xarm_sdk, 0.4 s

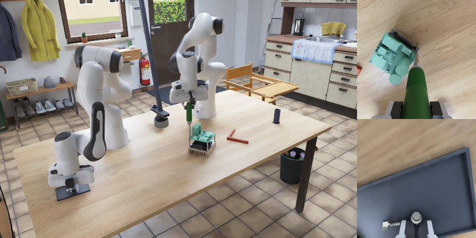R 375 -699 17, 0 -1 -100, 45 89 -1, 4. L 412 -58 282, 0 0 -100, -42 -91 0, 30. Camera 1548 -870 845, -76 50 -41, 56 83 -3
right.set_servo_cartesian([374.7, -699.4, 16.6, -179.6, 0.1, 152.9])
right.set_gripper_position(42)
left.set_servo_cartesian([412.3, -57.6, 281.6, 179.8, 0.0, -24.7])
left.set_gripper_position(324)

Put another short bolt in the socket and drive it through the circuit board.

right.set_servo_cartesian([374.9, -698.1, 33.9, -180.0, 0.4, 152.4])
right.set_gripper_position(46)
left.set_servo_cartesian([412.4, -57.7, 279.2, 179.8, 0.0, -24.7])
left.set_gripper_position(4)
